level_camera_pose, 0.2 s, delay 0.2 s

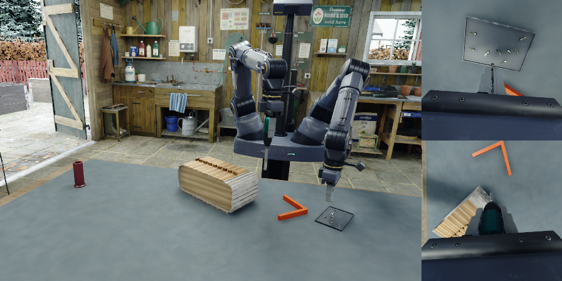R 217 260 1030, 1 100 0, 18 0 -98, 31. L 455 497 999, 1 100 0, -55 1 -84, 2. Base. Camera 567, 1 28 96, 100 -3 0
R554565508501600500518500402031 L614624500501600500445501416002 B500500500

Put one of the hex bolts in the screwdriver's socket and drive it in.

R554565508501600500518500402000 L606622502504600501502501400000
